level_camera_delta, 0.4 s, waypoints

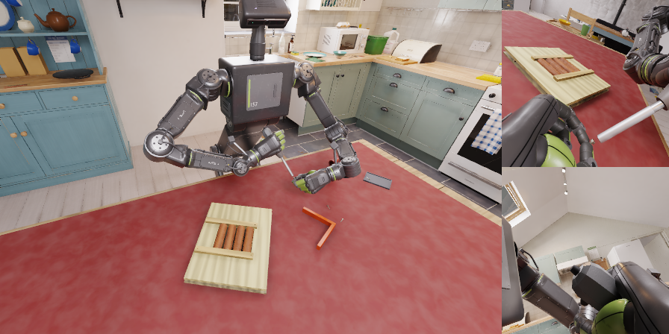R 125 459 871, 49 9 87, 66 -69 -30, 0, tips 16 41 122, 17 68 124, 6 43 77, -10 38 74, -22 36 71. L 192 597 742, -69 53 50, 60 3 80, 0, tips 19 -40 106, 19 -53 107, 7 -45 63, -10 -43 56, -22 -42 51. Base. Camera 681, 2 58 81, 100 -3 0

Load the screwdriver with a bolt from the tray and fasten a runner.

R500500500499500500501t501504499i500500500m500499496r500503491l501504489 L496494504t502486491i503513490m500500500r500500500l500500499
